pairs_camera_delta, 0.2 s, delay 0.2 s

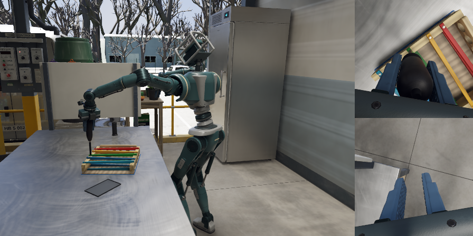R -190 -205 2417, -24 83 50, 78 -14 61, 24. L -516 62 1503, -18 90 39, 74 -14 66, 36. Base. Camera 1387, 1 -97 -22

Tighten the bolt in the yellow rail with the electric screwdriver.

R: position x=-1 y=+0 z=+0 | L: position x=+1 y=-17 z=+1 rotation rx=+0.0 ry=+0.0 rz=-0.1 grip=-34
